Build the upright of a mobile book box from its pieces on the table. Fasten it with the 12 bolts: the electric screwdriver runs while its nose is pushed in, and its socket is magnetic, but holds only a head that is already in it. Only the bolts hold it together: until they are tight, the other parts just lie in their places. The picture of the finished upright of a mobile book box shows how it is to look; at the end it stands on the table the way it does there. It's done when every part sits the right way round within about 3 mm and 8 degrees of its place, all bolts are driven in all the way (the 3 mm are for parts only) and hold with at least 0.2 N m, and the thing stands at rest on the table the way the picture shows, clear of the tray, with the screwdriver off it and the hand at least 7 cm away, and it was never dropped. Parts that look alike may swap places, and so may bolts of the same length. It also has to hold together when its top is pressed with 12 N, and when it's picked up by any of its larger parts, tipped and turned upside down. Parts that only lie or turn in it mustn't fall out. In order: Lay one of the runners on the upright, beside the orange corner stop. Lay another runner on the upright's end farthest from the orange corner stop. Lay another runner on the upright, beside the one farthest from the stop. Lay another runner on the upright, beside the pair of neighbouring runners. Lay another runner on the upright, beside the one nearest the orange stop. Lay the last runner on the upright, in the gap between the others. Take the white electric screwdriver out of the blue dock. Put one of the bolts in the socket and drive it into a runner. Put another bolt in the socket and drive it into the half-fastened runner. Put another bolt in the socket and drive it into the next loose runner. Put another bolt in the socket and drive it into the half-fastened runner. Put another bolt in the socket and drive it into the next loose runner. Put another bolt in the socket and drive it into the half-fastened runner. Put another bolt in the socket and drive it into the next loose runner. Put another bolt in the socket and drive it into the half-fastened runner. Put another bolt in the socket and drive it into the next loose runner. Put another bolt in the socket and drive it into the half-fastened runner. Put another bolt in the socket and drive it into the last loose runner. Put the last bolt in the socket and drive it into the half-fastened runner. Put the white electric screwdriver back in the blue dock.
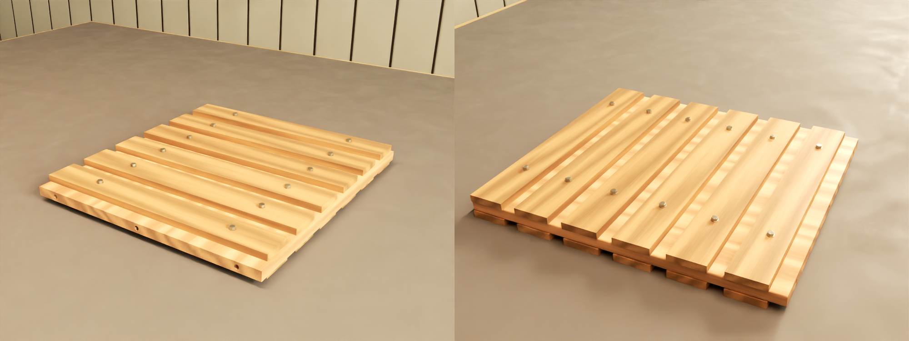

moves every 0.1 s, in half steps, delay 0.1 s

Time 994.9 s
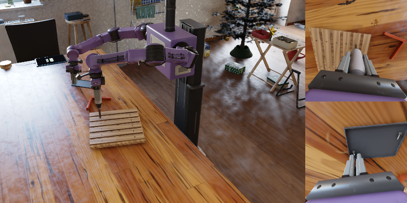C531 R362745718495598480598501482009e431673776 L424708606498600500490500599037e501632579

hold
hold
hold
R501500498500500500503
R500500500500500500503 L502510501
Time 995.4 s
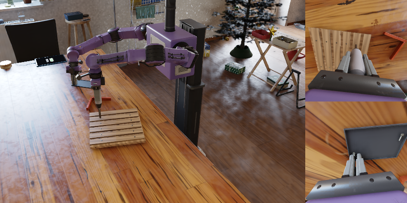C531 R362745718495598480598501482012e431674776 L424708606498600500490500599037e501632579

R498500499500500500497
hold
hold
hold
hold
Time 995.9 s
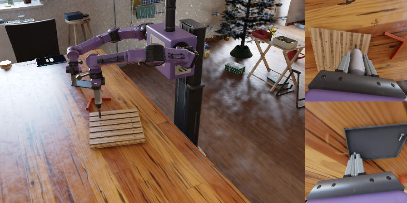C531 R361745718495598480598501482003e431674776 L424708606498600499490500599037e501632579

L500508500
R500500500
R501500503
R500498504 L500510500
R501498507
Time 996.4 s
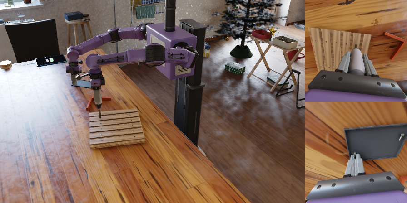C531 R362745718495598480598501482003e432674776 L424708606498600499490500599037e500633579

R501498507 L502510501
R500500506
R500504504504500500500
R501506503516500498500 L503508499
R500506500526500496500
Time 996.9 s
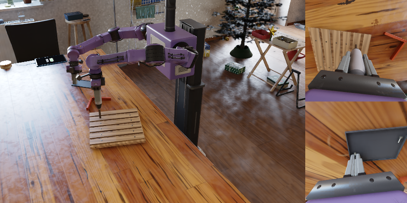C531 R362746720496599485598502482003e431673776 L424709606498600499490501599037e501633579

R498504499533500494500
R498504499530500495500 L501510498
R500504500
R499504502509500499500
hold
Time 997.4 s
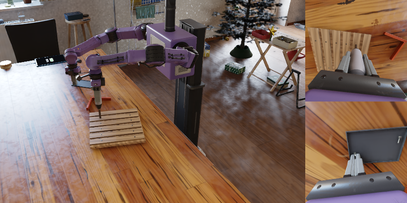C531 R362747720498600500598502483003e428672769 L424709606498600500490500599037e501633579

hold
hold
R499500497500500500495
hold
hold
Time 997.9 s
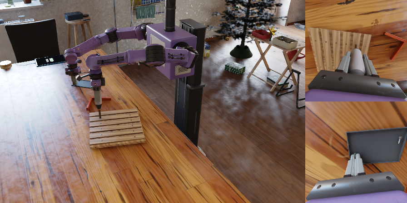C531 R362747720498600501598502483002e428672769 L424709606498600500490500599037e501633579

L502510501
hold
hold
R500498500
R502494501
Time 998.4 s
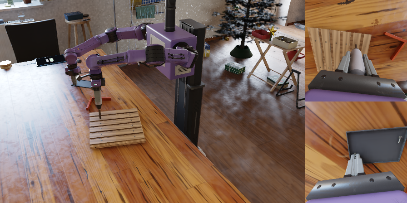C531 R362747720498600501598502483002e428672769 L424709606498600500490500599037e501633579

R502488501 L502510501
R500484500
R501486498
R501492498
hold
